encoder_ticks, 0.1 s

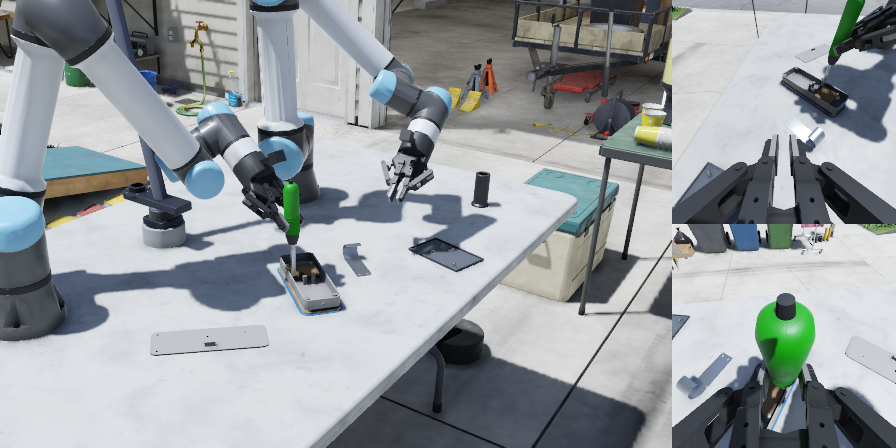R joints 58 18 127 172 137 55, 368 1 151, 79 -12 -60, -15 -99 0, 31. L joints -27 -3 134 106 39 59, 473 269 151, 11 -82 -57, -99 -14 1, 12. Camera 1243 -1134 758, -51 76 -40, 83 56 2
2713,2249,3493,4005,3607,2670,31,1741,2016,3572,3250,2490,2715,12

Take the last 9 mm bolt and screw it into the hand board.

2712,2247,3492,3994,3604,2672,22,1741,2016,3572,3250,2490,2715,12
